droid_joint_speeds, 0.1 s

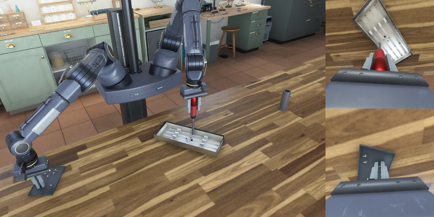R joints 22 76 -70 60 60 62 114, 423 -608 16, -5 1 -100, -14 -99 0, 6. L joints -25 46 -13 98 -14 44 18, 470 84 160, -1 0 -100, -16 -99 0, 35. Torso joints 565. Base. Camera 1233 -435 742, -76 37 -53, 46 89 -6

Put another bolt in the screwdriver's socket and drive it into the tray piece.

[0.00, 0.00, 0.00, 0.00, 0.00, 0.00, 0.01, 0.81, 0.00, 0.02, 0.01, -0.04, 0.01, 0.02, 0.00, 0.77, 0.000, 0.000, 0.000, 0.00]
